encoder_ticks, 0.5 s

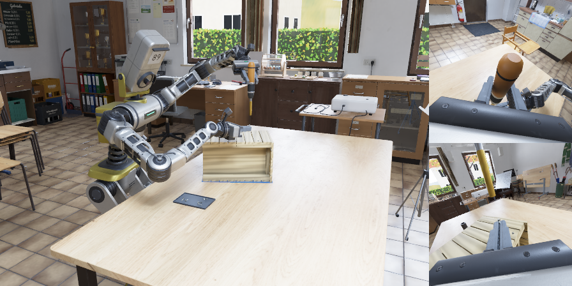R joints 62 25 -64 104 -152 32 38, 543 82 253, 63 77 -12, 77 -64 0, 2. L joints 131 38 -106 76 -38 53 -26, 555 83 463, 44 -74 -51, -86 -51 0, 30. Torso joints 321. Base. Camera 846 -1460 662, -27 92 -29, 96 28 0
2758,2328,1323,3234,321,2410,2477,2,3542,2477,843,2907,1618,2651,1748,30,321,0,0,2048

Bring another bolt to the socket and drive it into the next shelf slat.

2758,2327,1323,3234,320,2412,2478,0,3527,2497,837,2945,1606,2622,1747,0,321,0,0,2048
